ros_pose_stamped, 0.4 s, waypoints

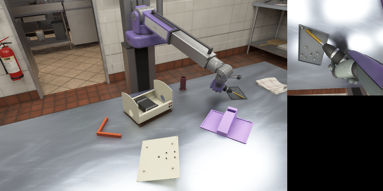R 645 279 61, -74 61 -28, 9 -32 -94, 0, tips 36 65 102, 19 31 76, 5 29 74, -8 26 68, -19 29 64. Base. Camera 1534 -532 711, -80 26 -53, 35 94 -6
pose: {position: {x: 0.6446, y: 0.2793, z: 0.0607}, orientation: {x: -0.754, y: -0.272, z: 0.306, w: 0.514}}
gripper: {position: 0.0000}
thumb: {thumb_x: 0.0364, thumb_y: 0.0649, thumb_z: 0.1022}
index: {index_x: 0.0190, index_y: 0.0314, index_z: 0.0755}
middle: {middle_x: 0.0049, middle_y: 0.0289, middle_z: 0.0738}
ring: {ring_x: -0.0085, ring_y: 0.0260, ring_z: 0.0683}
little: {little_x: -0.0192, little_y: 0.0287, little_z: 0.0645}
base: {forward: 0.0000, left: 0.0000, turn_left: 0.000}

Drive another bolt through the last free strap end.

pose: {position: {x: 0.6435, y: 0.2818, z: 0.0614}, orientation: {x: -0.757, y: -0.269, z: 0.302, w: 0.513}}
thumb: {thumb_x: 0.0339, thumb_y: 0.0747, thumb_z: 0.0956}
index: {index_x: 0.0198, index_y: 0.0306, index_z: 0.0517}
middle: {middle_x: 0.0057, middle_y: 0.0295, middle_z: 0.0728}
ring: {ring_x: -0.0086, ring_y: 0.0280, ring_z: 0.0543}
little: {little_x: -0.0162, little_y: 0.0307, little_z: 0.0605}
base: {forward: 0.0000, left: 0.0002, turn_left: 0.000}
